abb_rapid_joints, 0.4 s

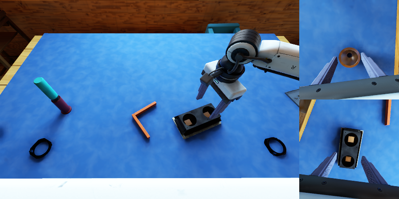R joints 74 49 -84 109 -102 87 -52, 428 -216 138, 0 0 -100, 93 37 0, 80. L joints 68 77 -101 57 -76 61 -113, 364 663 37, 0 0 -100, -100 -1 0, 77. Torso joints 409. Base. Head 0 56. Camera 141 0 605, 56 0 -83, 0 -100 0
T_ROB_R: MoveAbsJ [73.9,49.4,-84.2,109.1,-102.0,87.4,-52.3], vmax, fine, tool0;
T_ROB_R: g_MoveTo 80.1;
T_ROB_L: MoveAbsJ [68.4,77.0,-100.9,57.1,-75.8,60.7,-113.2], vmax, fine, tool0;
T_ROB_L: g_MoveTo 76.9;
Set_torso [408.5];
Set_base [0.0,0.0,0.0];
Set_head [-0.1,56.0];

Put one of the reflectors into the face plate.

T_ROB_L: g_MoveTo 69.4;
Set_base [0.0,0.1,0.0];
